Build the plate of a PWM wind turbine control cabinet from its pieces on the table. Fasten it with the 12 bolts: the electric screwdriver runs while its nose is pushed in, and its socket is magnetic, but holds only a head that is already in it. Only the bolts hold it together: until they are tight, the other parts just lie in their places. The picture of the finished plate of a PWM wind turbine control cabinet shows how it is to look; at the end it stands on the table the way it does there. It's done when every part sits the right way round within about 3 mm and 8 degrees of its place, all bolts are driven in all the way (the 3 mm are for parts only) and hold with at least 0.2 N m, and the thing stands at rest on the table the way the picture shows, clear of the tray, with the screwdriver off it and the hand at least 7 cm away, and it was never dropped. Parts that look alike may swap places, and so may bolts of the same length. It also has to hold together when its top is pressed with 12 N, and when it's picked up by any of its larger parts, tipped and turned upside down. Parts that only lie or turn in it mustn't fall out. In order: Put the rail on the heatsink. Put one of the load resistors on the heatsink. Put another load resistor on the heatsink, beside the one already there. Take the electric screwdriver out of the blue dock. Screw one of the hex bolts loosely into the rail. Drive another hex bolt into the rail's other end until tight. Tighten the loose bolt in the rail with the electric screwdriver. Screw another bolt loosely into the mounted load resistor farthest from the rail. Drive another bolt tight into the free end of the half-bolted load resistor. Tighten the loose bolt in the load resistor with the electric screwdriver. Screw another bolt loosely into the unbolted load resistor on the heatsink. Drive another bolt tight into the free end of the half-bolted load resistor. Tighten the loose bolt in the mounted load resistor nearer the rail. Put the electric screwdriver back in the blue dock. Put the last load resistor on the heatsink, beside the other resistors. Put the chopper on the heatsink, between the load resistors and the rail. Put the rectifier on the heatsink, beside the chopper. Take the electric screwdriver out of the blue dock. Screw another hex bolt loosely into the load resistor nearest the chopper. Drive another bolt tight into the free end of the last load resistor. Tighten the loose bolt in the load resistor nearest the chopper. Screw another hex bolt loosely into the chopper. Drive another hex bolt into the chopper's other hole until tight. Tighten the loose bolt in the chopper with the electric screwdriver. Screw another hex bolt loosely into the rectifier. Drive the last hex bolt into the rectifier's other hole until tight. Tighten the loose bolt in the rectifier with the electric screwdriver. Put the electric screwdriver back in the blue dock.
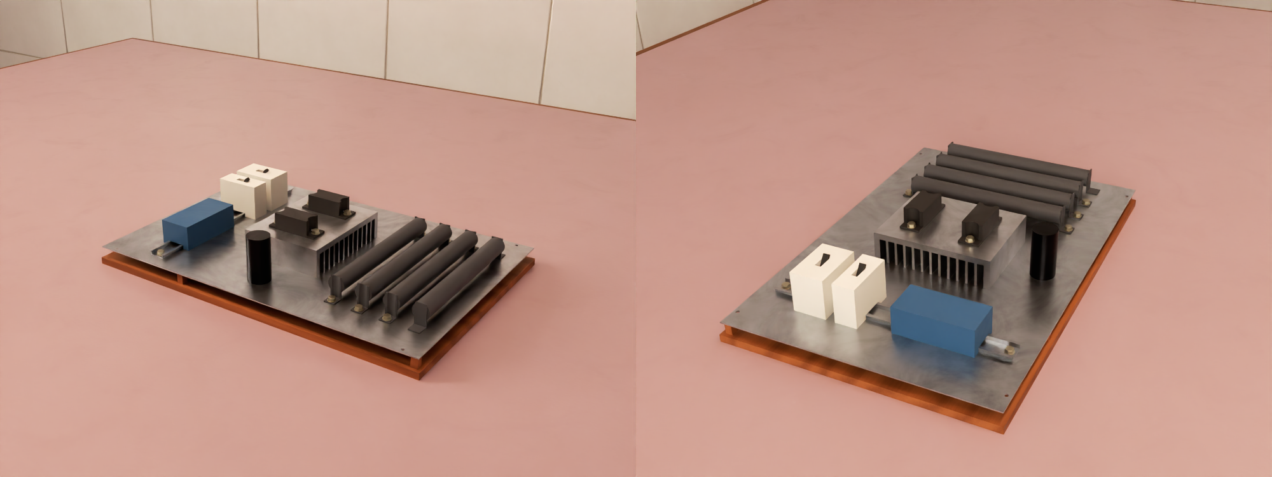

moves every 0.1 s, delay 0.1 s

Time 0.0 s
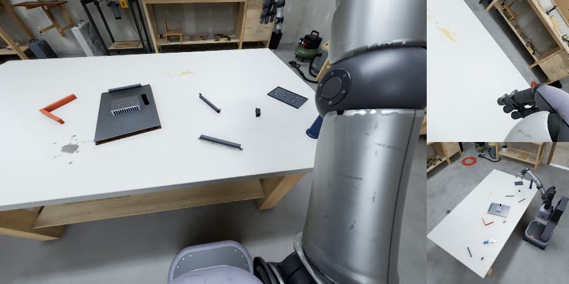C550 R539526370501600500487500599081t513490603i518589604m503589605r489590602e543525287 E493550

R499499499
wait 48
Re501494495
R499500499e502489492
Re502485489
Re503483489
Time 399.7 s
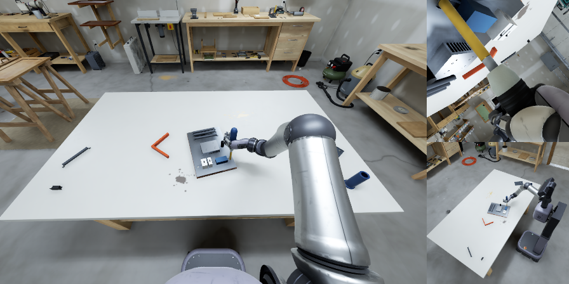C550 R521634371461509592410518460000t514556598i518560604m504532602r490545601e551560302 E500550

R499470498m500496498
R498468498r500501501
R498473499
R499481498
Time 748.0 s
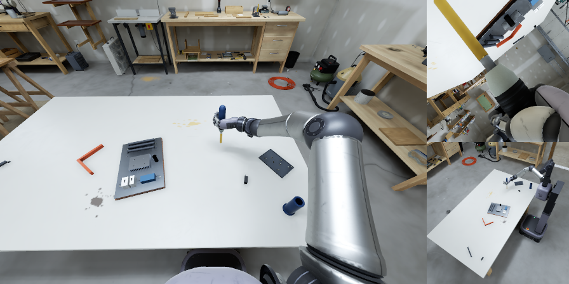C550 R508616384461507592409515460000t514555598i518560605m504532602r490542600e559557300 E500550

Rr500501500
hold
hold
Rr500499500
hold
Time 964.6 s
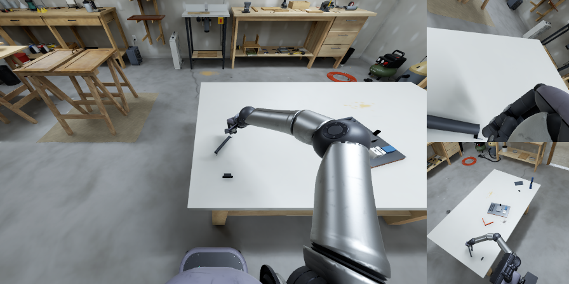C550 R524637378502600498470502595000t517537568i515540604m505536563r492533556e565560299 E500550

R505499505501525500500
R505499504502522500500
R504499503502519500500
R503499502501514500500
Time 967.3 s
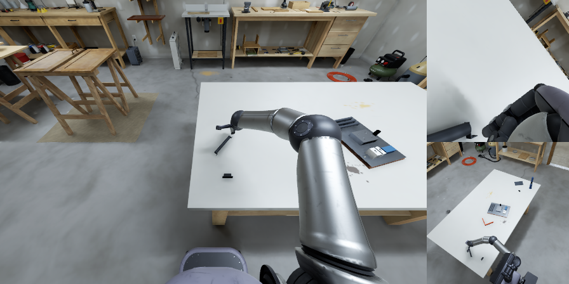C550 R526643384501600499508501600000t517537568i515540604m505536563r492533556e553561303 E500550

R500511503
R500508501500500500500
R500507500
R501504498
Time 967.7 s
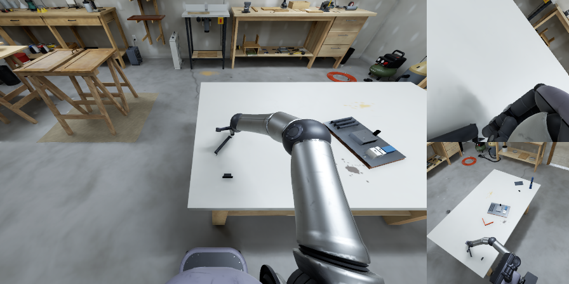C550 R527647385501600500509500600000t517537568i515540604m505536563r492533556e552565304 E500550

R502502497
R503501496
R504501496i500499500
R504502496
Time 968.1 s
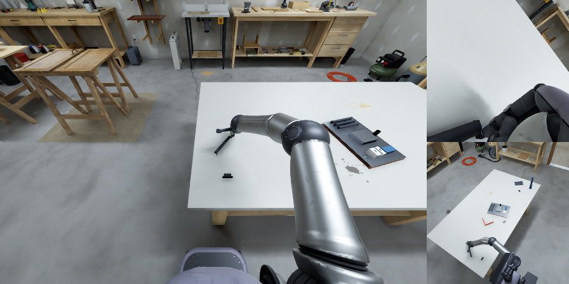C550 R527649385501600499509501600000t517537568i515540605m505536563r492533556e552565304 E500550

R504503496
R504502497i499500500
R504501498
R504498500
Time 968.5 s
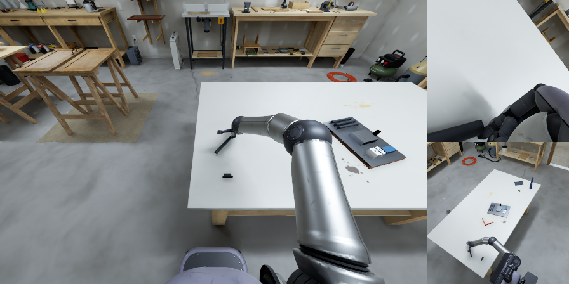C550 R529650384501600499509501600000t517537568i515540604m505536563r492533556e553565304 E500550

R504494501
R504488503
R502483503
R501484503e507496498
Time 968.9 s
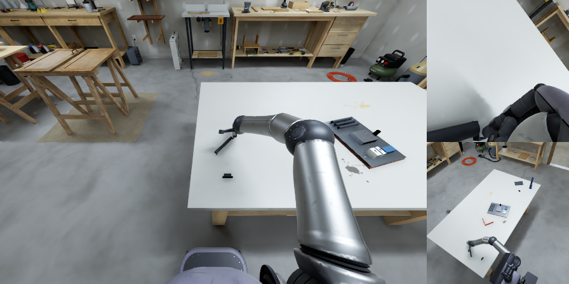C550 R530649384501600499509501600000t517537568i514540605m505536563r492533556e554565303 E500550

R499487502
hold
R499495499500499500500
R498496497500495500500
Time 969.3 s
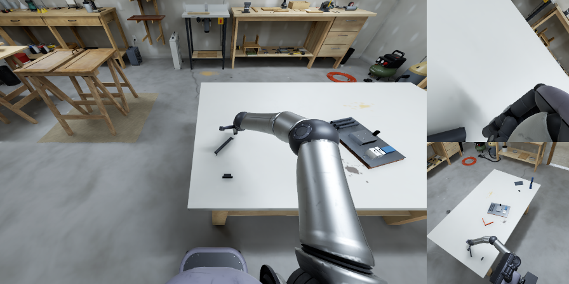C550 R530645385501600499509500600000t517537568i514540605m505536563r492533556e555564303 E500550

R496495496500491500500
R494494493500485500500
R492494491499480500500
R492493489499477499500
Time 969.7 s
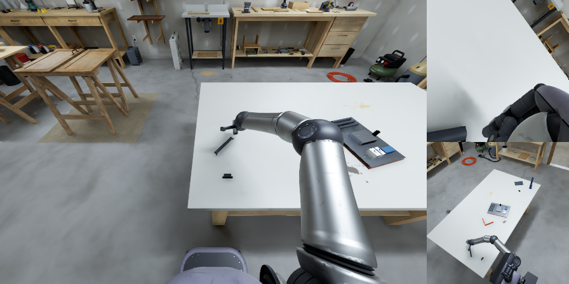C550 R529644385501600499501501600000t517537568i514540605m505536563r492533556e557563302 E500550

R491492489499475499500
R491492488499474499500
R491492487499474500500
R490492487499473500500
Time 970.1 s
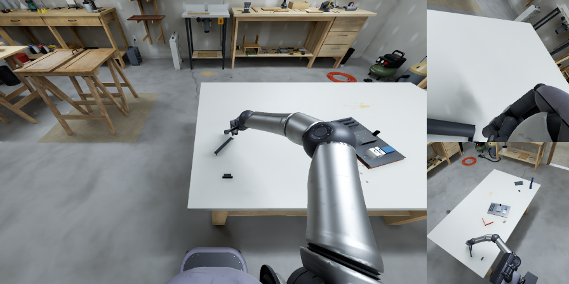C550 R527642381503600498475502597000t517537568i514540605m505536563r492533556e563564301 E500550

R490492488499473500500
R490491488498473499500
R490492488498473499500e512518497
R491492488499474500500
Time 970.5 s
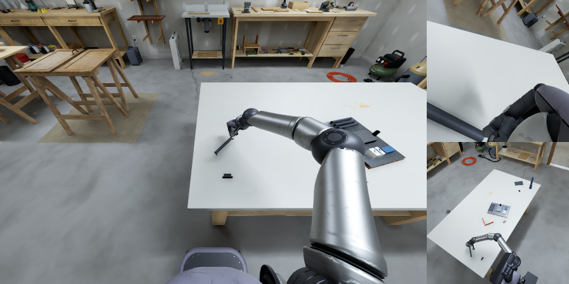C550 R524640377504600498448504585000t517537568i514540605m505536563r492533556e569568299 E500550

R491493488499475500500
R492493490499478500500
R493494492499481500500
R495495494499487500500
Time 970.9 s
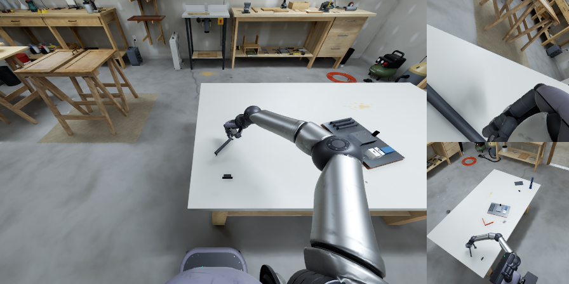C550 R522639374505600497427506568000t517537568i514540605m505536563r492533556e571574299 E500550

hold
hold
hold
hold
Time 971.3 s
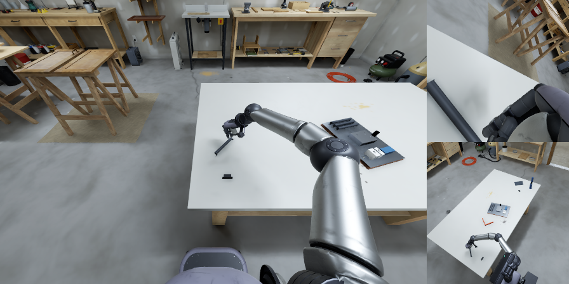C550 R521638373505600497420506559000t517537568i514540605m505536563r492533556e571575299 E500550

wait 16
R500499499501501499500
R500499500501504500500
R501499501501508500500
R503500502501514500500
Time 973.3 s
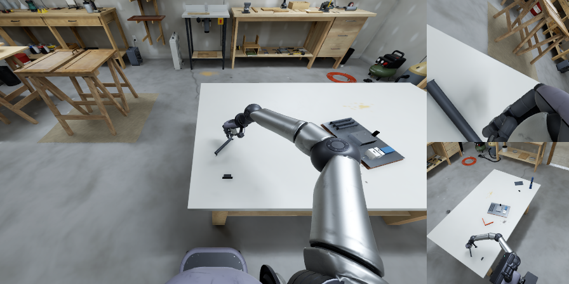C550 R521638373506600497421506561000t517537568i514540605m505536563r492533556e571574299 E500550

R504499503501519500500
R505499504501522500500
R505499504501524501500
R505499504501525501500
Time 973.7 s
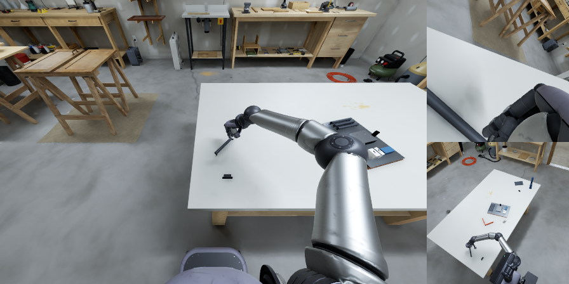C550 R522638374505600497435505576000t517537568i514540605m505536563r492533556e572571298 E500550

R506499504501525501500e494481500
R506499504501525501500
R506499504501525500500
R505499504502525500500
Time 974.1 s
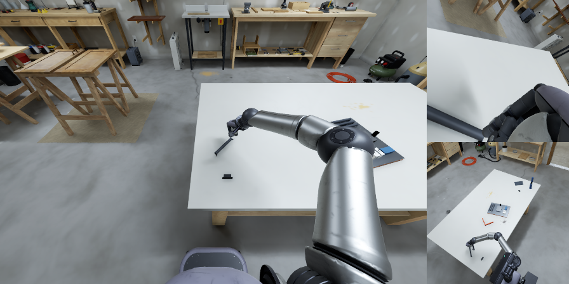C550 R524639376503600497458504591000t517537568i514540605m505536563r492533556e570565298 E500550

R505499504502526500500
R505499504502526500500
R506499504501526500500e482488502
R506499504501525500500
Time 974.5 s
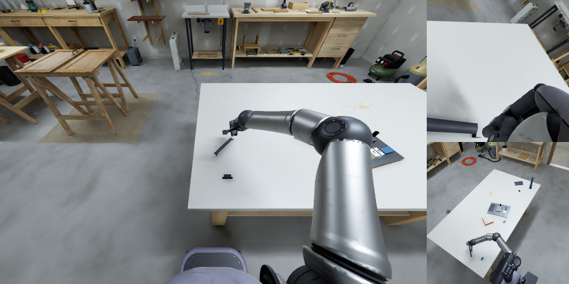C550 R526639377502600498484502599000t517537568i514540605m505536563r492533556e564559299 E500550

R505499504502524500500
R504499503502521500500
R503499502501517500500
R502499501501511500500
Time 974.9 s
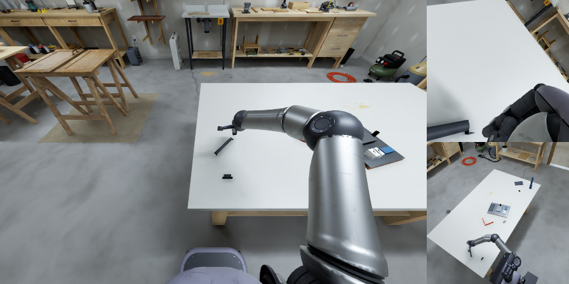C550 R528638378501600499510501600000t517537568i514540605m505536563r492533556e559556300 E500550

hold
hold
hold
hold
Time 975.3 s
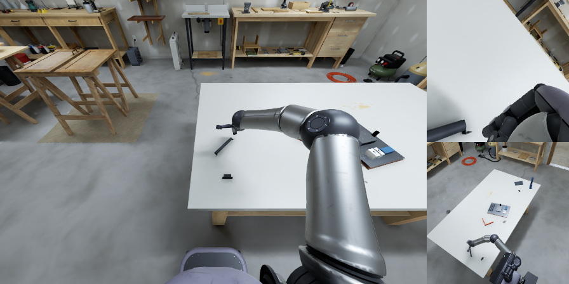C550 R528639379501600499517500599000t517537568i514540605m505536563r492533556e557555300 E500550

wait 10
R499501500
R500506503
R500511505
R500515507
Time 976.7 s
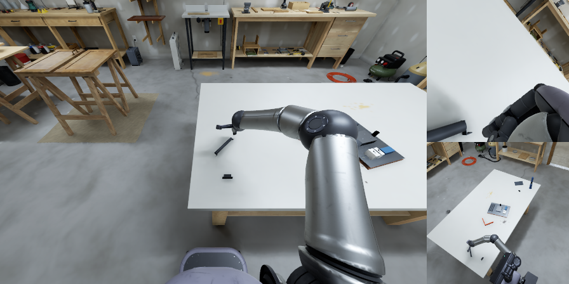C550 R528639380501600500517500599000t517537568i514540605m505536563r492533556e557556300 E500550

R500517508500501499500
R500517508
R499517508
R499516507500500500500
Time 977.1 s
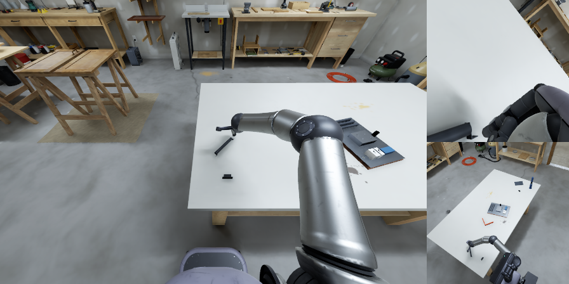C550 R529645382501600499517501598000t517537568i514540605m505536563r492533556e555561302 E500550

R499512505
R500509502
R500507500
R501505498
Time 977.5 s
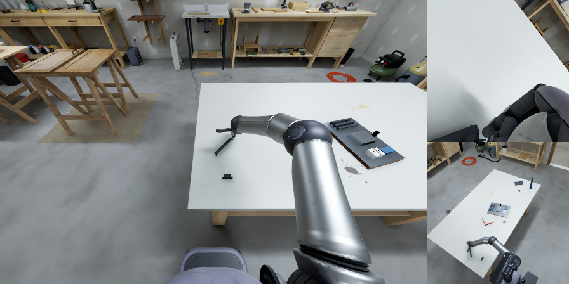C550 R529649384501600499517501599000t517537568i514540605m505536563r492533556e553565304 E500550

R502503497
R503502495e506500499
R505501495
R505501495
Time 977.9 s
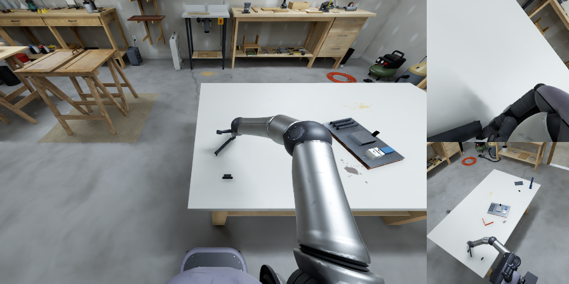C550 R529651383501600499517501599000t517537568i514540605m505536563r492533556e553566304 E500550

R505502495
R504502496
R504501497
R504499499
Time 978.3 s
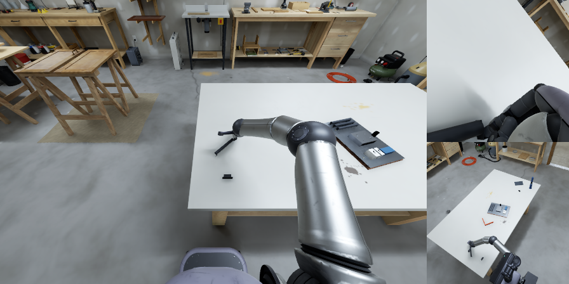C550 R531652382501600499517501599000t517537568i514540605m505536563r492533556e555566303 E500550

R504496501
R504490502
R503484503
R502482503
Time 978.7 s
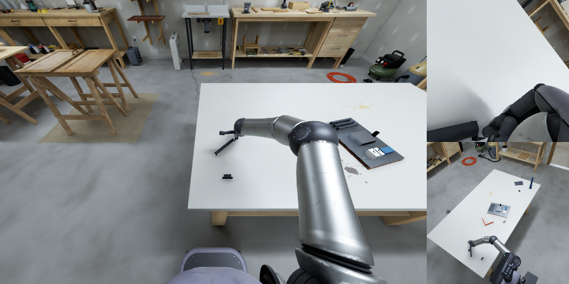C550 R533650382501600499517501599000t517537568i514540605m505536563r492533556e556565303 E500550

R500486502
R500490501
R499494500500499500500
R498496498500497500500
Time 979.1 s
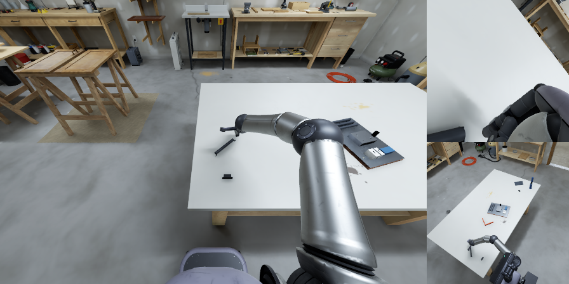C550 R533646383501600499517501599000t517537568i514540605m505536563r492533556e557563302 E500550

R496496496500493500500
R494495494500487499500
R492494492499482499500
R490493491499478500500
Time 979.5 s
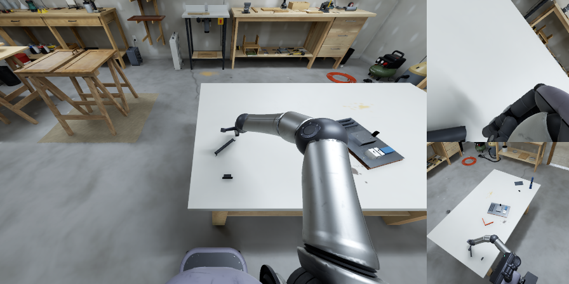C550 R532645382502600499508501600000t517537568i514540605m505536563r492533556e558562302 E500550

R489492489498475500500
R489492489499474500500
R489492489499473500500e522509494
R489493489499473500500
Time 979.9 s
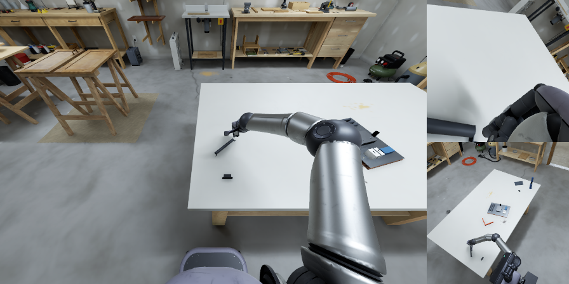C550 R529643379503600498482503598000t517537568i514540605m505536563r492533556e563562300 E500550

R490492489499474499500
R490492489499474499500
R489492488499473499500
R489493488498473500500
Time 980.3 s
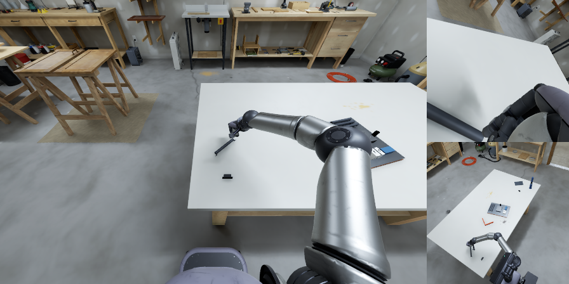C550 R526641376504600497455504589000t517537568i514540605m505536563r492533556e569565299 E500550

R489492489498474500500
R491493490499476500500
R492494491499480500500
R494496493499486500500
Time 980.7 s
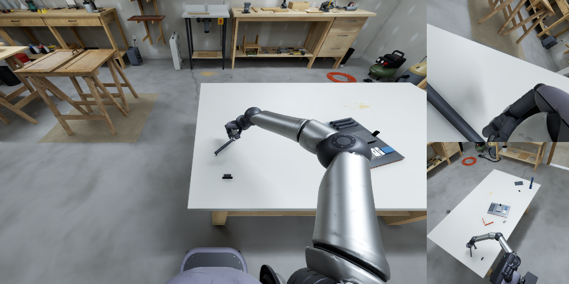C550 R523639373505600497432506573000t517537568i514540605m505536563r492533556e572570298 E500550

R496497496500491500500
hold
hold
hold
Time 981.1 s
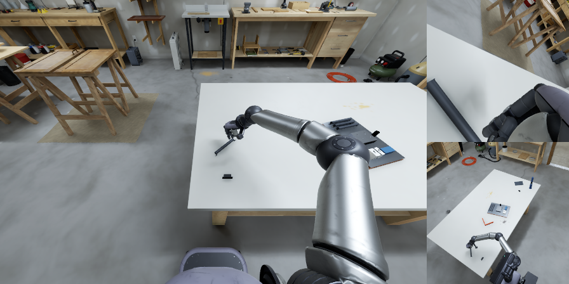C550 R522638372506600497425506566000t517537568i514540605m505536563r492533556e573571298 E500550

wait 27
R499495499
R499488499
R499479499e500482500
R499470499e500472501
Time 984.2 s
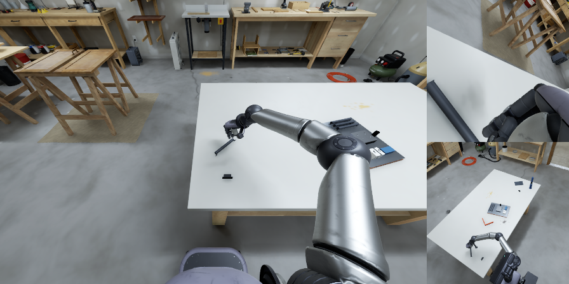C550 R522636371506600497425506566000t517537568i514540605m505536563r492533556e573571298 E500550

R499464499e500464501
R499463499e500463501
R499465499e500465501
R499470500
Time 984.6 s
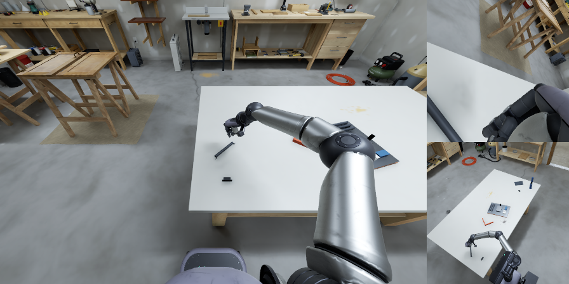C550 R522634371506600497425506566000t517537568i514540605m505536563r492533556e573570297 E500550

R499479499e501480502
R499489499
hold
hold
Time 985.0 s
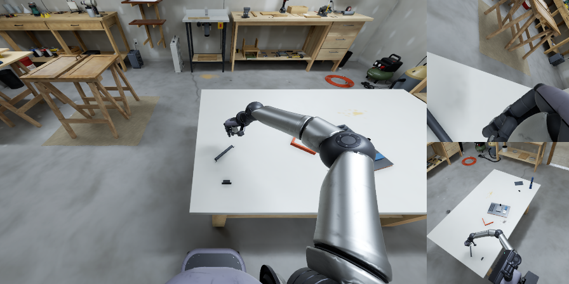C550 R522634371506600497425506566000t517537568i514540605m505536563r492533556e573569297 E500550

hold
hold
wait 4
B500503500
B500511500
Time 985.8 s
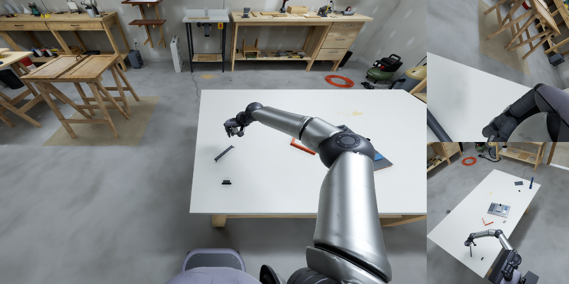C550 R522634371506600497425506566000t517537568i514540605m505536563r492533556e573569297 E500550

B500523500
B500535500
B500545500
B500553501
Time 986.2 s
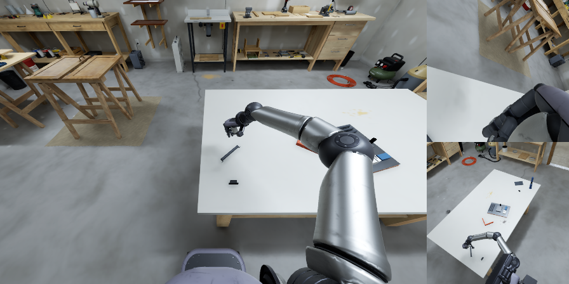C550 R521634371505600497425506565000t517537568i514540605m505536563r492533556e574568298 E500550

B500559501
B499563500
B499565500
B500564501
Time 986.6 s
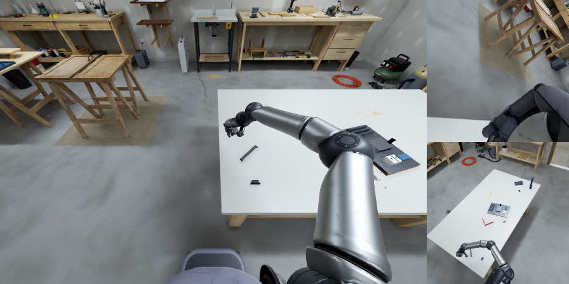C550 R522634371506600497425506566000t517537568i514540605m505536563r492533556e576568297 E500550

B500561501
B500555500
B500547500
B500538500
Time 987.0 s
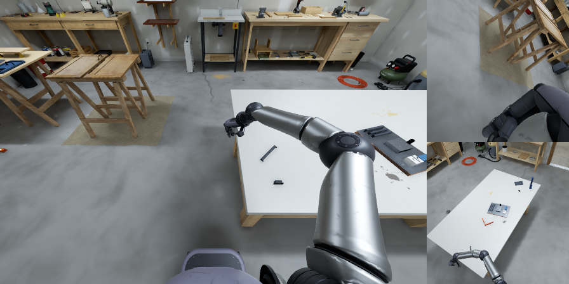C550 R522634371506600497425506566000t517537568i514540605m505536563r492533556e576569297 E500550

B499527500
B500515500
R502499499500500500500
hold
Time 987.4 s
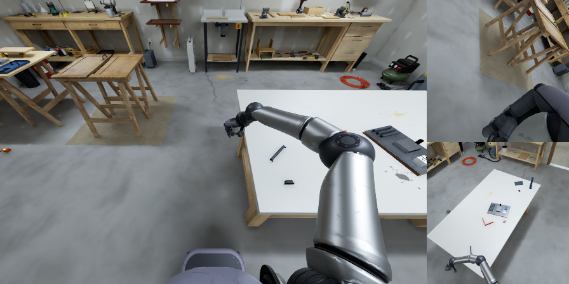C550 R522634372506600497425506566000t517537568i514540605m505536563r492533556e574569298 E500550

hold
hold
hold
hold
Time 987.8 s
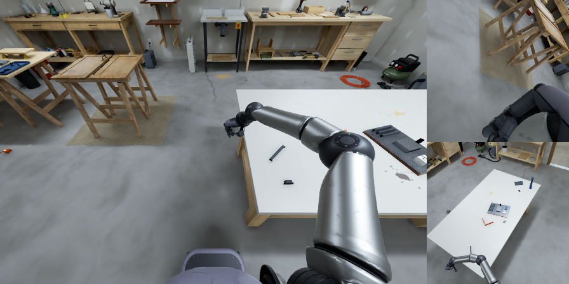C550 R522634372506600497425506566000t517537568i514540605m505536563r492533556e573569297 E500550

hold
hold
hold
hold
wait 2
